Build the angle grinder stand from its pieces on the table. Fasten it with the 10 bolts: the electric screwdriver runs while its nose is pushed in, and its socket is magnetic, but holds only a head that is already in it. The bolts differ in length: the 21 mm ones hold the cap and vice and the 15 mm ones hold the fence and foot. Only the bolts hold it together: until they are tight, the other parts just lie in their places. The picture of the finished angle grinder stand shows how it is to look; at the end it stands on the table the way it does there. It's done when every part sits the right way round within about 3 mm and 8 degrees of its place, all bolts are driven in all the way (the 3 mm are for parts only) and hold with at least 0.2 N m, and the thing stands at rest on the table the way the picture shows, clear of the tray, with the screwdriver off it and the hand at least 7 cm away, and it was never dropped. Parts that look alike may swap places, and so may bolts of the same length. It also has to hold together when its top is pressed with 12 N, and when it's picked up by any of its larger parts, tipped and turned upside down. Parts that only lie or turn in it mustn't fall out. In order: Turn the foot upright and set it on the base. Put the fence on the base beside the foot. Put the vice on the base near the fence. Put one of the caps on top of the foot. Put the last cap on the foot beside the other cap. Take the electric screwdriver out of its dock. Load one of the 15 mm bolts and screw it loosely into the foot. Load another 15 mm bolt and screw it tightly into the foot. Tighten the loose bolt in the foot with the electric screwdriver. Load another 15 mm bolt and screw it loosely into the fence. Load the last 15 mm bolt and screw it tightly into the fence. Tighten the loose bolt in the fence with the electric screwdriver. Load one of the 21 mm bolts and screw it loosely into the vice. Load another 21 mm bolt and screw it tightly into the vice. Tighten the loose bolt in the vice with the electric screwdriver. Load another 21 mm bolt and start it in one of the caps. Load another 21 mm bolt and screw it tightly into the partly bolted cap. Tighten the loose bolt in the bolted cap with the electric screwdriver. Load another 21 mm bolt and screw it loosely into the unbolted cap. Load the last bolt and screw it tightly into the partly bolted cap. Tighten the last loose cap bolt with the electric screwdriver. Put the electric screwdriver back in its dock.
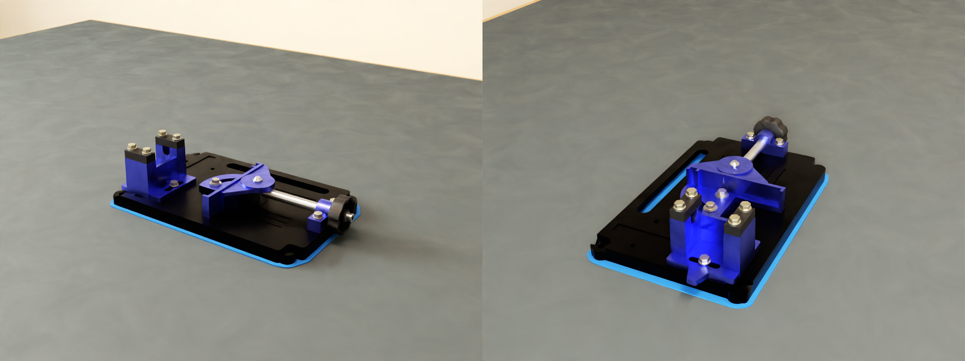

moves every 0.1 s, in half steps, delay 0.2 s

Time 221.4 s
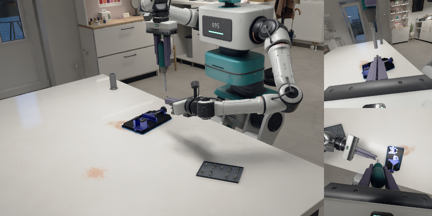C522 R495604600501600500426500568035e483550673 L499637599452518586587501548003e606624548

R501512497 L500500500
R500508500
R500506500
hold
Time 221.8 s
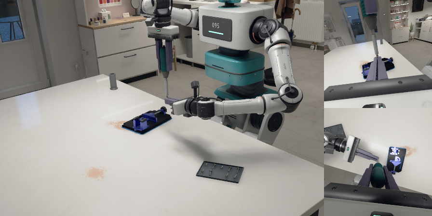C522 R496608598500600500426500568035e483552671 L499637599452518586587501549003e606624548

R500500500
hold
L500498500
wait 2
R500502500
R500506500
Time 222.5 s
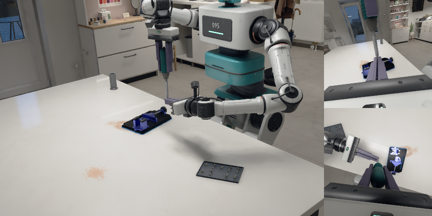C522 R496609598501600500426500568035e483553671 L498637599452518586587501549003e606624548

R500512500
R500516500
R500514500
hold
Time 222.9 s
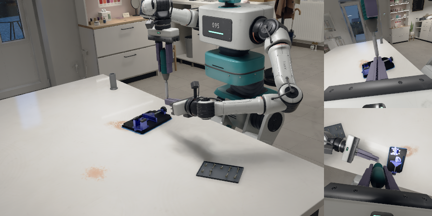C522 R497610598501600500426500568035e483553671 L499638599452519586587500549003e606624548

R501502502
R501496502
R501494502
hold
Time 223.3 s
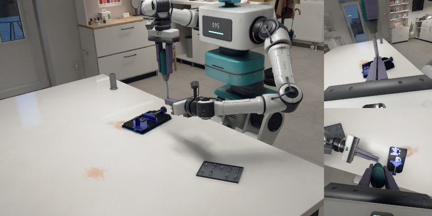C522 R497610598501600500426500568035e482554671 L498637599452519586587500548003e606624548

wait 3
L500500500500500500515
L500500500500500500511
hold
hold
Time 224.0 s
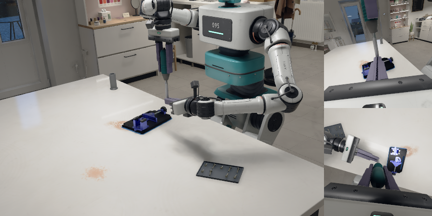C522 R497610598500600500426500568035e482553671 L498637599452519586588501548003e606624548

hold
hold
R500490500
R500472500
R490468502 L506502493
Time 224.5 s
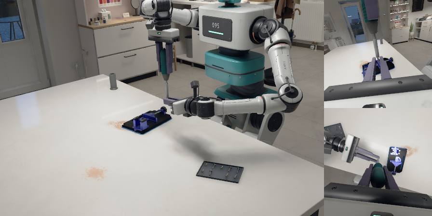C522 R497610598501600500426500568035e482553671 L498637599452518586587501548014e606624548

R466490507 L513500481
R442520513 L522502466500498496500
R424544517 L531508453501496482500
R419554520 L538516445499492465500
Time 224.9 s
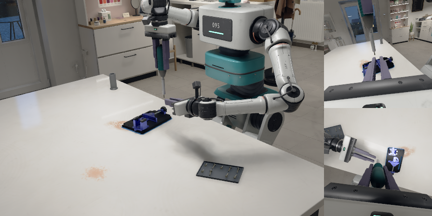C522 R492607599500600500426500568035e482552672 L500637596452519586587500549014e607624547

R419556520 L541524441497488446500
R422556518 L542528439496482434500
R426558516 L543528436496476429500
R442560513 L545530435495472432503
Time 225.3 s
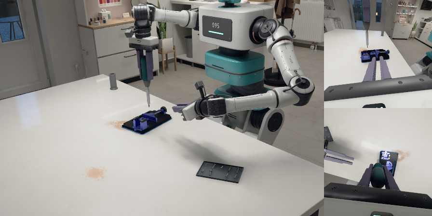C522 R474619603501600500426500568035e477559677 L508641584454535582579474555014e614616542

R467562509 L546530433493466433500
R488556503500500500500 L547528434490462436500
R498542501 L547526434489458439494
R500524500 L546528433488456441500
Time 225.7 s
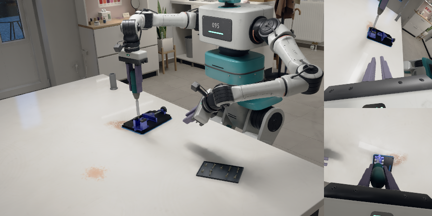C522 R464633606501600500426500568035e474566680 L516647569461560569542445572017e618603537

R500508500 L546528433486452445500
R500500500 L546526433484448446500
L544524433481446449500
L546524433479444455500
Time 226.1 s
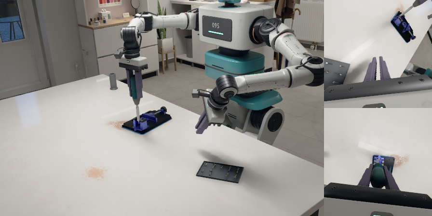C522 R463638606501600500426500568035e474570681 L525654554470582550490445583011e621596535

L548524432477442460500
L546522433474440463503
L544520433471440467500
L540522440473448475500
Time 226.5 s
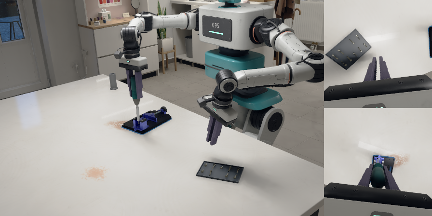C522 R463638606501600500427501568035e474570681 L534660538484595525440470574011e621592534

L532530454478460481495
L522534472486474489500
L509534487493488494500
L503526497497496499505e496500500
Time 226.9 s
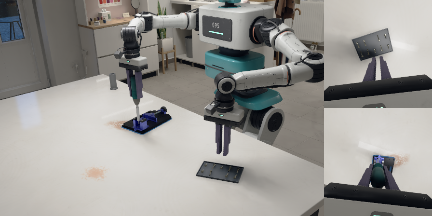C522 R463638606501600500427501568035e474570681 L542666526496600504414494551014e620592534

hold
hold
hold
L500500500
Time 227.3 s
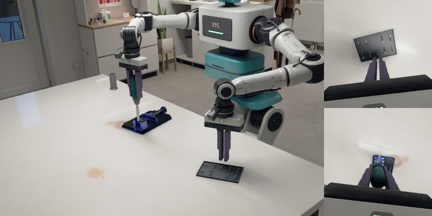C522 R463638606501600500427501568035e474569681 L543670525496600502412496548008e619593534

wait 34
R500500500
R498504501
R497506503
R497506503
R496506502
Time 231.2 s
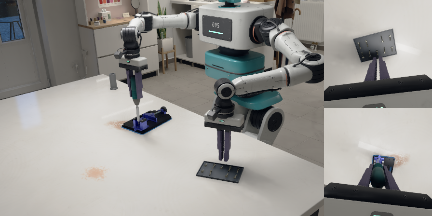C522 R463639606501600500426501568035e474570681 L543670525496600502412496548009e620593534

R496506502
R498506501
R498508501
R498508501
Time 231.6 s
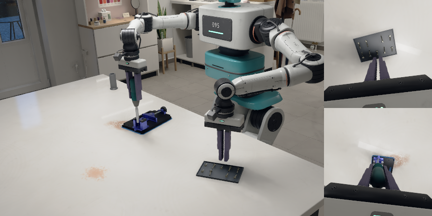C522 R462641606501600500427501568035e473571681 L543670525496600502412496548009e620593534

R498506501
R499504503
R501506502
R502506499
